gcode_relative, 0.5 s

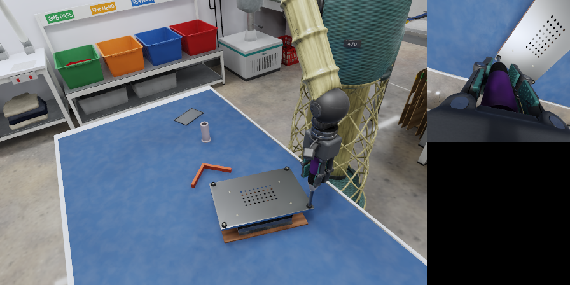R 738 -51 238, 1 -1 -100, -61 -79 0, 35. Base. Camera 1362 -61 831, -71 -35 -61, -37 92 -9

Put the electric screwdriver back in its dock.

G91 G1 X0.1 Y0.0 Z7.6 A0.0 B0.0 C0.0 S25.0
